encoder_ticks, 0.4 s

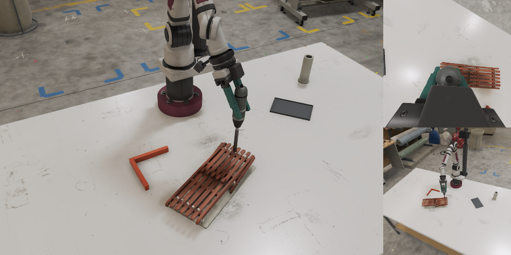R joints 7 3 128 25 34 -70, 377 18 212, 42 21 -88, 46 -89 1, 36. Camera 1057 -483 827, -69 35 -63, 45 89 0
2130,2085,3503,2330,2435,1250,36

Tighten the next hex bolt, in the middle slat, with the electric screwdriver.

2131,2089,3507,2343,2428,1239,26
